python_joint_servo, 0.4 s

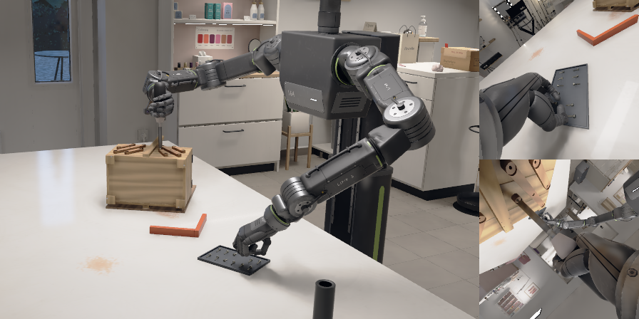R joints 42 63 -49 103 -40 44 11, 534 -160 286, 79 61 -12, -62 76 -20, 0, tips 14 41 101, 18 47 104, 4 32 100, -11 40 103, -23 38 90. L joints 50 70 -87 92 103 -21 -21, 463 315 24, -10 -20 -97, -89 46 0, 3, tips 14 -28 90, 15 -51 92, 5 -37 62, -8 -34 55, -18 -33 50. Torso joints 747. Base. Camera 1152 1484 622, -47 -84 -26, -88 48 4
right.servo_j([0.740, 1.094, -0.851, 1.804, -0.696, 0.766, 0.186])
right.gripper.move(0.000)
right.move_thumb(0.014, 0.041, 0.101)
right.move_index(0.018, 0.047, 0.104)
right.move_middle(0.004, 0.032, 0.100)
right.move_ring(-0.011, 0.040, 0.103)
right.move_little(-0.023, 0.038, 0.090)
left.servo_j([0.879, 1.218, -1.524, 1.605, 1.802, -0.371, -0.363])
left.gripper.move(0.003)
left.move_thumb(0.014, -0.028, 0.090)
left.move_index(0.015, -0.051, 0.092)
left.move_middle(0.005, -0.037, 0.062)
left.move_ring(-0.008, -0.034, 0.055)
left.move_little(-0.018, -0.033, 0.050)
torso.move(0.747)
base.move(0.000, 0.000, 0.000)

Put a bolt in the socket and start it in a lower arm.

right.servo_j([0.746, 1.090, -0.854, 1.806, -0.701, 0.763, 0.194])
right.move_thumb(0.020, 0.055, 0.094)
right.move_index(0.016, 0.030, 0.095)
right.move_middle(0.004, 0.033, 0.100)
right.move_little(-0.022, 0.038, 0.090)
left.servo_j([0.878, 1.218, -1.524, 1.605, 1.802, -0.370, -0.363])
left.move_thumb(0.014, -0.029, 0.090)
left.move_little(-0.018, -0.033, 0.049)
